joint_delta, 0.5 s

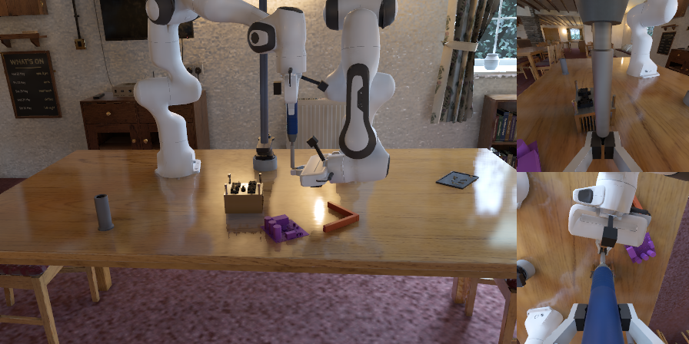R joints 24 9 33 109 -5 63 -31, 396 128 326, -1 0 -100, 100 0 -1, 32. L joints 10 22 -6 146 84 87 12, 396 137 127, -18 -98 -12, -98 18 1, 3. Camera 1678 177 585, -93 -12 -34, -11 99 -4

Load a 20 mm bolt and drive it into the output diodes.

R500499500497500504502468 L500497500502501501501497
